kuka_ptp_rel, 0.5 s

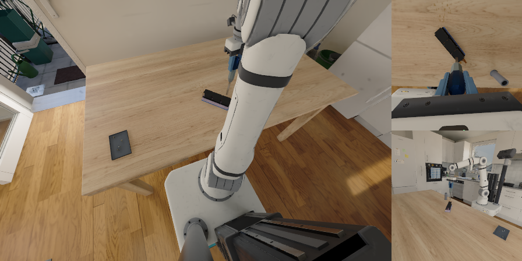R joints 31 9 102 0 69 -38, 456 -235 1026, -1 -1 -100, 13 -99 1, 29. Torso joints 390. Base. Camera -13 126 1406, 48 -18 -86, -35 -94 0

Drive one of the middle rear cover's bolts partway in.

PTP_REL {A1 -8.43, A2 0.50, A3 1.77, A4 -0.36, A5 -2.28, A6 -18.26}
GRIP(0.0)
